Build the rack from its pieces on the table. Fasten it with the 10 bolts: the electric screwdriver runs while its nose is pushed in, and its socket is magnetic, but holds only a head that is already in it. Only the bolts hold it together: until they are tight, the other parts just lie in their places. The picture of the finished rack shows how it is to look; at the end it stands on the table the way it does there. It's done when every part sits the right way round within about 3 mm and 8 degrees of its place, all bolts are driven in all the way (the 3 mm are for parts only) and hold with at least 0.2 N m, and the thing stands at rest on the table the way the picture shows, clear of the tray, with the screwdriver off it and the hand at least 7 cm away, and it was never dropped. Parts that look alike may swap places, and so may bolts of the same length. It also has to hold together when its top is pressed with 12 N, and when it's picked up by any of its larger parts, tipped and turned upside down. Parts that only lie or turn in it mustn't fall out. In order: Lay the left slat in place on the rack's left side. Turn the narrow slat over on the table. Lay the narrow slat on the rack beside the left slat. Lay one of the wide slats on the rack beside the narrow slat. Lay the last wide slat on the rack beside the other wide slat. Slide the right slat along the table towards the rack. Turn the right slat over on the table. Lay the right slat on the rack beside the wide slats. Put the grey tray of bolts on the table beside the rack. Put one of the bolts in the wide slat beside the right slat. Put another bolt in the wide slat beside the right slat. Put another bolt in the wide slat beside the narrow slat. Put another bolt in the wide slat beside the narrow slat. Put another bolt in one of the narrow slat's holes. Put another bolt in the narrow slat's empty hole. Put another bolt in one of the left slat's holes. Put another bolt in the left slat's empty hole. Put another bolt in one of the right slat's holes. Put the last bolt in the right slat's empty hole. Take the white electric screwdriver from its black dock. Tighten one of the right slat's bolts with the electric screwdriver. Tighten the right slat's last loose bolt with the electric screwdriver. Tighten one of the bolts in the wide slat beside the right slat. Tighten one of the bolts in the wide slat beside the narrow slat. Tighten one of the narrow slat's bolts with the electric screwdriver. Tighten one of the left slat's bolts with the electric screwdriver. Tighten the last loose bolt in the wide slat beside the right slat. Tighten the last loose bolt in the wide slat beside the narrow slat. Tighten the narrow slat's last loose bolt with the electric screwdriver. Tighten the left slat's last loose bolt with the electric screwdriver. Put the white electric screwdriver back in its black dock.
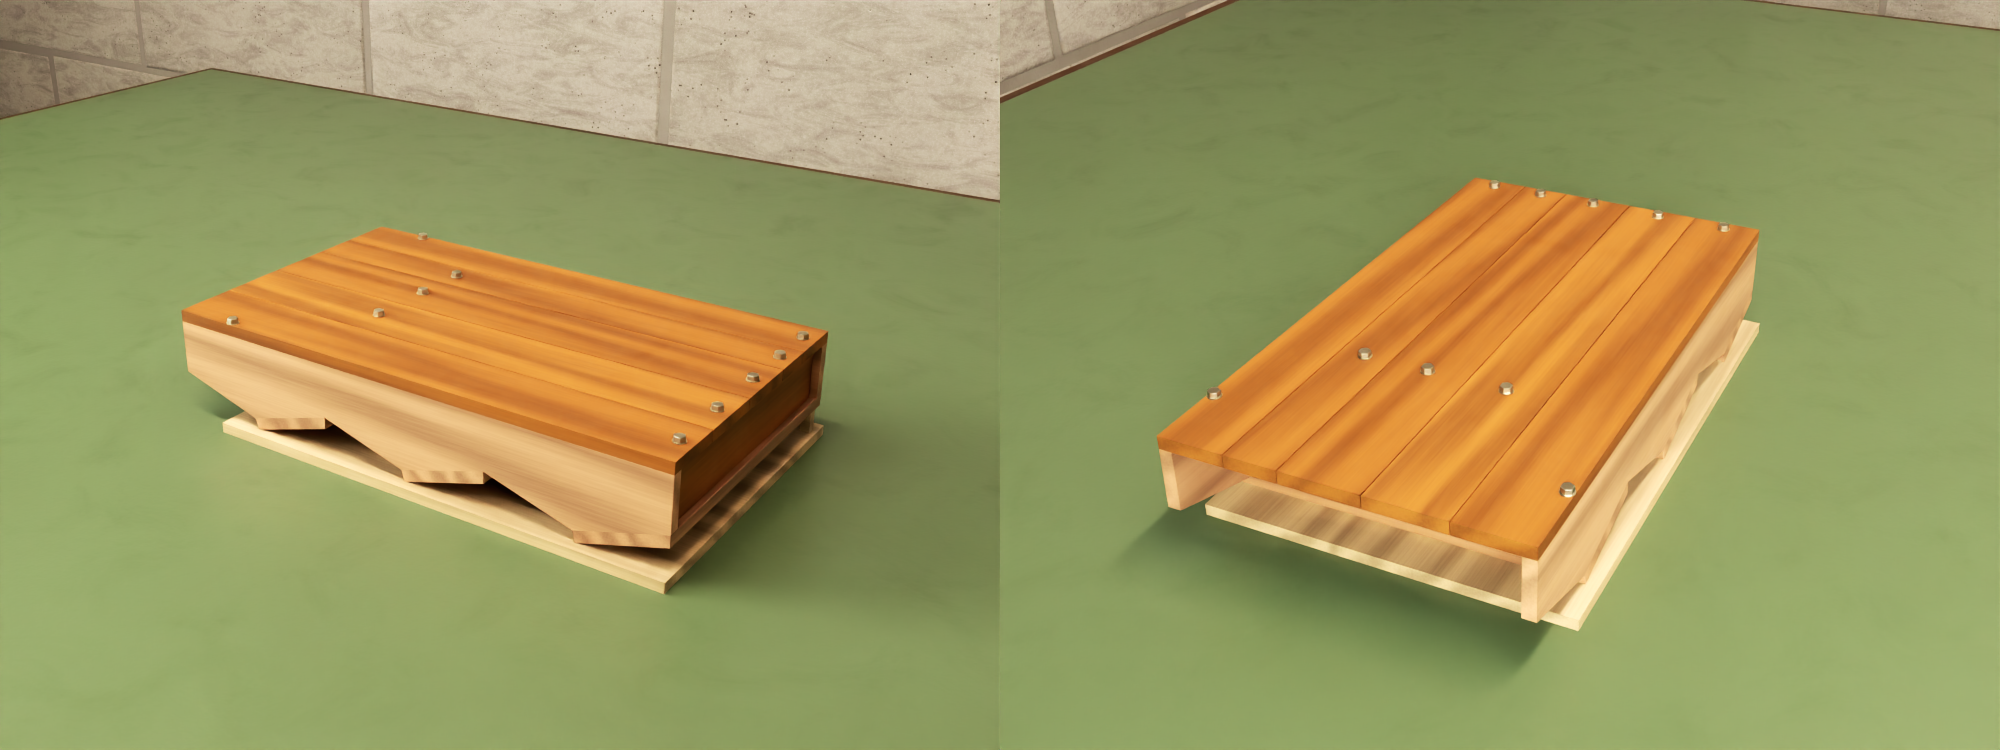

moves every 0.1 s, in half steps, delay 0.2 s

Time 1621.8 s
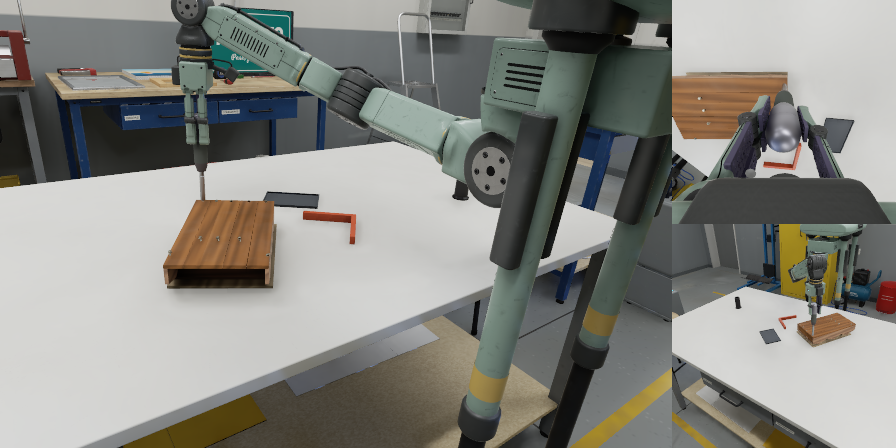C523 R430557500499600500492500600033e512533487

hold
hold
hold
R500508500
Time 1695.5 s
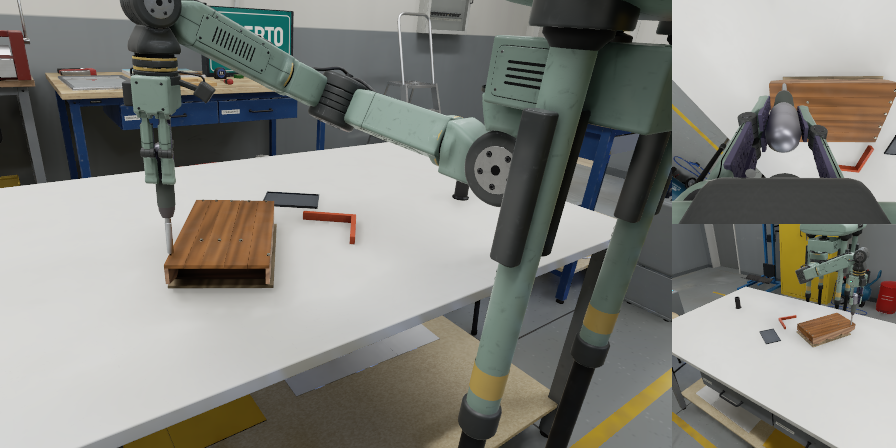C523 R433556434499600499491501600033e503533479

hold
hold
hold
R500508500
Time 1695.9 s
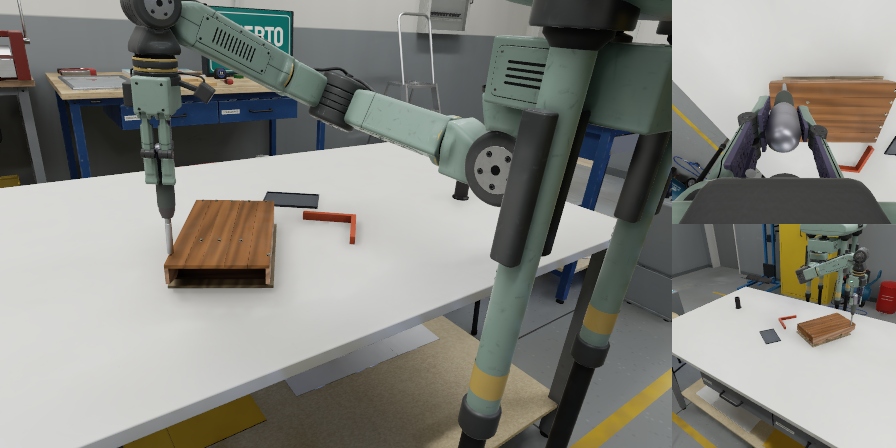C523 R433556434499600499491501600033e503533479

hold
hold
hold
hold
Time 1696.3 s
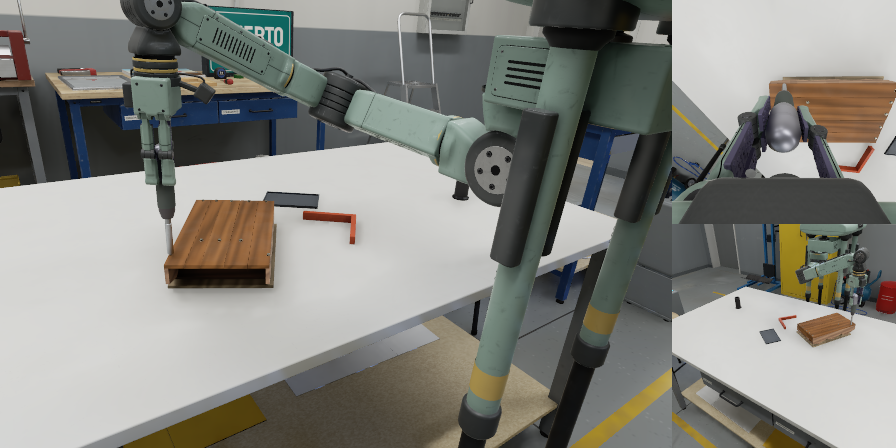C523 R433557434499600499491501600033e503533479

hold
hold
R500508500
hold
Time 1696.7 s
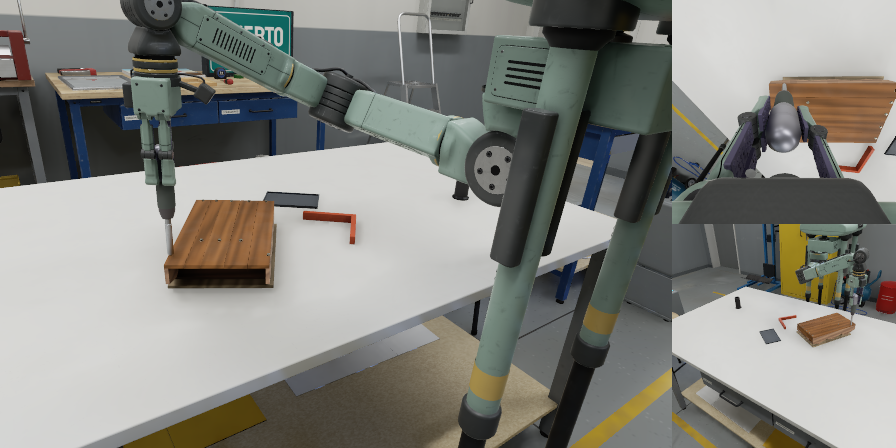C523 R433557434499600498491501600033e503533479

hold
hold
hold
hold
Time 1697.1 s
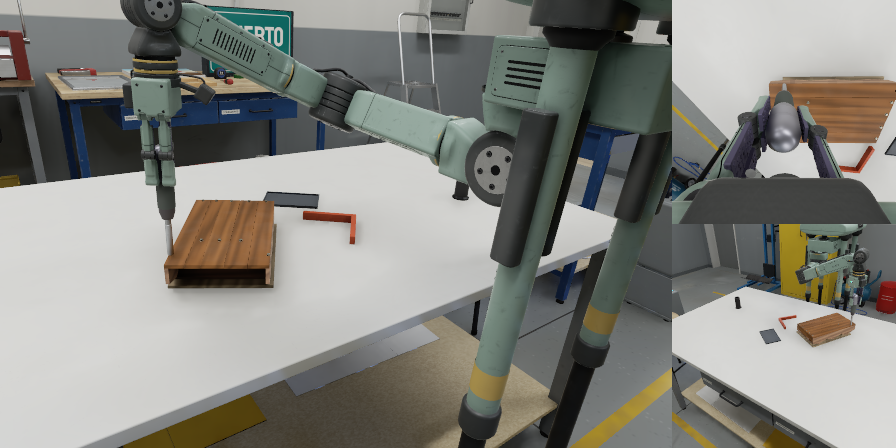C523 R433557434499600499491501600033e503533479

hold
R500508500
hold
hold
